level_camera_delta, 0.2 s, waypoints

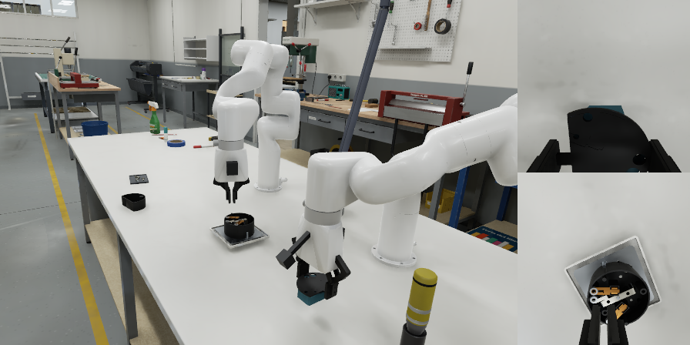R -71 404 1034, 2 100 2, 99 -2 13, 7. L 140 459 676, 0 100 0, -57 0 82, 80. Camera 1305, 1 30 95, 100 -3 0

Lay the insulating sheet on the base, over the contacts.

R500500500500500500502 L498497504502493501490
